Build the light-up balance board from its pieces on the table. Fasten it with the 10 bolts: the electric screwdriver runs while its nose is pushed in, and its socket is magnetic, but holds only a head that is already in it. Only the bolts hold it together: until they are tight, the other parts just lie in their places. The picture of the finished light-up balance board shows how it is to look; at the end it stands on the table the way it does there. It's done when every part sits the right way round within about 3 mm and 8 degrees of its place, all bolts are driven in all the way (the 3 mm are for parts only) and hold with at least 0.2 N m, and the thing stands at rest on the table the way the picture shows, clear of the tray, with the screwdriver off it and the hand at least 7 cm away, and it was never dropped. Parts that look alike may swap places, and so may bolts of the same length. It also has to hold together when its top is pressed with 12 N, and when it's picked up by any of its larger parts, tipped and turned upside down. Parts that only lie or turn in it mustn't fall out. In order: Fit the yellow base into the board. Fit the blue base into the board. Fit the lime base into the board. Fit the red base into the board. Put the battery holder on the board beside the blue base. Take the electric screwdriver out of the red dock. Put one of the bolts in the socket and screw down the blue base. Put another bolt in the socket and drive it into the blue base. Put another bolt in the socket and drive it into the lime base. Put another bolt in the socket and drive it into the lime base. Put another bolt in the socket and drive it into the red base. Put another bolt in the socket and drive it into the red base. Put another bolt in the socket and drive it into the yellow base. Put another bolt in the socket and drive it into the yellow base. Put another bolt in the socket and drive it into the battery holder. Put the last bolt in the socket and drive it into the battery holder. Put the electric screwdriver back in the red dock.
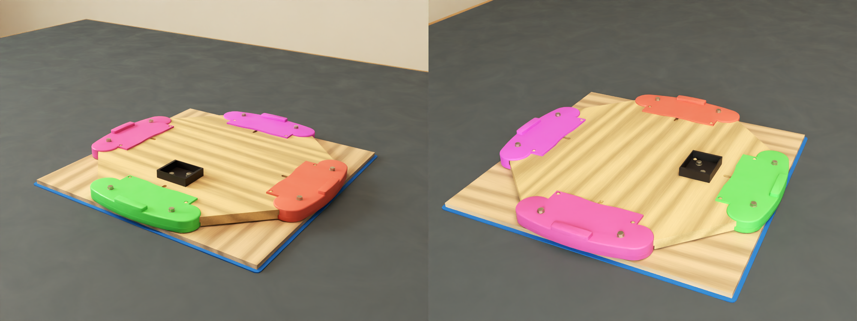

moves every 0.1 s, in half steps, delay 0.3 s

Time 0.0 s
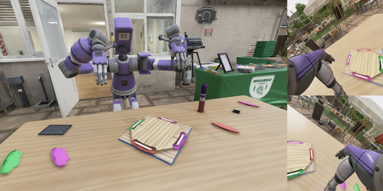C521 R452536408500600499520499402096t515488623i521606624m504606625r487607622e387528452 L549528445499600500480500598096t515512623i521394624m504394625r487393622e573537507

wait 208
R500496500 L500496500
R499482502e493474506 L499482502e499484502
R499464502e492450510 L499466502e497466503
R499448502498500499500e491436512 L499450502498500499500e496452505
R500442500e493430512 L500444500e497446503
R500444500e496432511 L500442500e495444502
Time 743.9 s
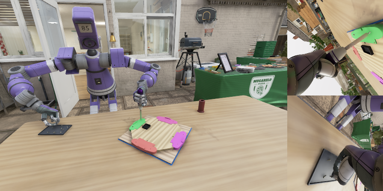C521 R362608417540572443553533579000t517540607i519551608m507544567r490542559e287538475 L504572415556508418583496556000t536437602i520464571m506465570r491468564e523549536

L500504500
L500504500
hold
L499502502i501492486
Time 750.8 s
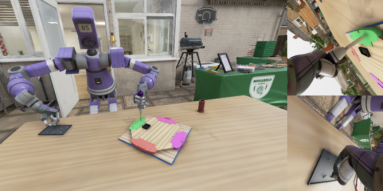C521 R362608417540572443553533579000t517540607i519551608m507544567r490542559e287538475 L504575415556508418583496556000t536437602i520464570m505465570r491468563e521554537

hold
hold
Lm500489488
Li501492486
hold
hold
hold
Lr498488491
hold
hold
hold
hold
hold
Lr499488490
hold
hold
hold
hold
Li502492486
Lr499488491
hold
hold
hold
hold
hold
Lr500488490
hold
hold
hold
hold
hold
Li501492486r499488491
hold
hold
hold
Lr498488490
Lm500490487
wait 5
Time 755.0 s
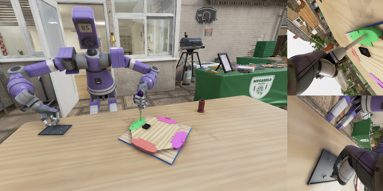C521 R362608417540572443553533579000t517540607i519551608m507544567r490542559e287538475 L504575415556508418583496556000t535437602i520464570m505465570r491468564e521554537

hold
hold
Lr499488491
hold
Li502492486
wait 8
Lr500488490
hold
hold
hold
hold
Li501492486r499488491
hold
hold
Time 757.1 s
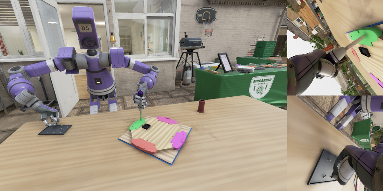C521 R362608417540572443553533579000t517540607i519551608m507544567r490542559e287538475 L504575415556508418583496556000t535437602i520464570m505465570r491468564e521554537

hold
hold
hold
Lr498488490
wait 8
Lr499488491
hold
hold
Li502492486
hold
L500504500
L500500500
L500496500
L499490502
L499478502
Rt501503498 L497464501500502500500
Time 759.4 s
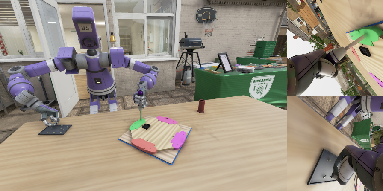C521 R362608417540572443553533579000t517540607i519551608m507544567r490542559e287538475 L504575415556508418583496556000t535437602i520464570m505465570r491468564e522554537

R500498500500502500500t501500499i500501499m500500502r500499502 L490460498502502505500r499488490
R500500500503506499500t500495501i499507500r500499505 L475466493504502512500
R500500496509518499500t500492500i498511500m500498505r500499506 L449484487506504524500
R498498493515532501500t500492501r500499505 L425502485509508533500
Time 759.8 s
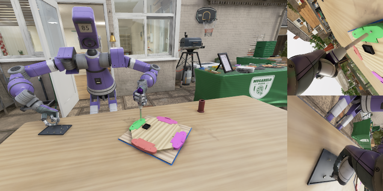C521 R362608417540572443553533579000t517540606i519551608m507544567r490542559e287538475 L503570415556508418583496556000t536437602i520464570m505465570r491468564e523551536

R500496489519544501500t500495500m500499504 L411514481509510538500
R499496487523552500500i500502500 L405518479508510541500
R499498485526558499500 L403520479510510542500
R500498483528562500500m499501501 L401520478511510545500
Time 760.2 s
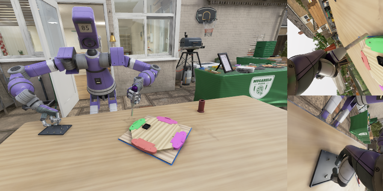C521 R362607416528577443568526568004t517532607i518561608m507542572r490540566e287538474 L489569412549523416584512552000t536437602i520464570m505465570r491468564e522554529

R498496482529564498500m499501501 L397520478510510547500i501492486e461558451
R496496483529564496500 L397524478510510547500
R496496483526564493500 L401524480509512544500
R496496483524562488500 L413520482509510540500
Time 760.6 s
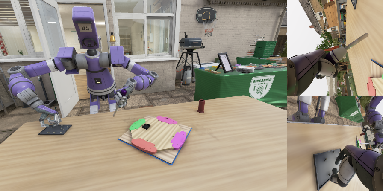C521 R361607413508586450589517543006t517532607i518562608m506543573r490540566e287538473 L471573407536539415581532549000t536437602i520464570m505465570r491468564e517563522

R496496483522562482500 L437514487508508531500
R492498482520562480500e497494503 L459510491505506521500
R492500482518562479500 L481504495502502511500
R492500482517564478500 L494502500
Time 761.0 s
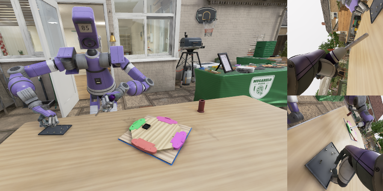C521 R359607409494595468600505496006t517532607i518562608m506543574r490540566e288538472 L450579403515552416571553546000t536437602i520464570m505465570r491468564e505577512

R491500484517562478500 L502498501502500501500
R493502485514554480500 L501498503
R493508489513542483500
R496512492509530488500
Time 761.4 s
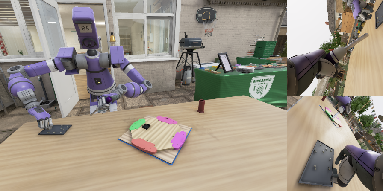C521 R358607407497598481591495458006t517532607i518562608m506543574r490540566e287537473 L447580402512553416569556546000t536437602i520464570m505465570r491468564e503579511

R500512496504518495500
R501510498
hold
hold
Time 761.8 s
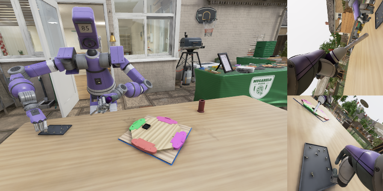C521 R357609405503599489574490434006t517532607i518562608m506543574r490540566e287539474 L447580402512554416569556546000t536437602i520464570m505465570r491468564e503579511

hold
hold
hold
hold
Li501492487
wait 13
Li502492487
hold
hold
hold
hold
hold
hold
hold
Li501492486
hold
hold
hold
hold
hold
Lm501489488
hold
hold
hold
hold
hold
Lm500490487
hold
hold
hold
hold
Lm500489488
hold
hold
R499500502t500499500i499501500
R502504505500494500500 Lm499490487r499489489
R505506508502488501500
R509508510504480501500
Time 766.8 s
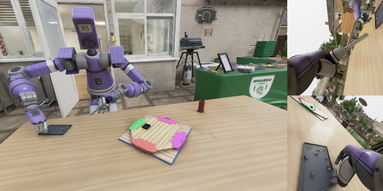C521 R357610405503599489574490433006t517532607i518562608m506543574r490540566e287539474 L447580402512554416569556546000t535437602i520464570m506465570r491468564e503579511

R510510512503476503500
R511514511503482503500
R507514509503490503500 Lr499488490
R502512505502496501500 Lm500489488
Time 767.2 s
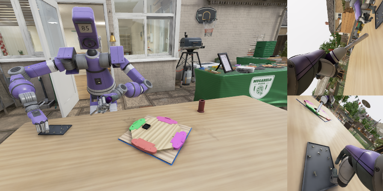C521 R358611406503600491580492441007t517531607i518563608m506543574r490540566e288539473 L447580402512554416569556546000t535437602i520464570m505465569r491469563e503579511

R499506502500498500500
hold
R500500500
hold
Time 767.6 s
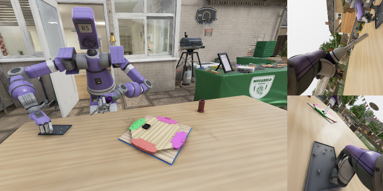C521 R359613408502600492584494447008t517531607i518563608m506543574r490540566e289540472 L447580402512554416569556546000t535437602i520464570m505465570r491468563e503579511

hold
Lm501489488r498488491
Li502492486
hold
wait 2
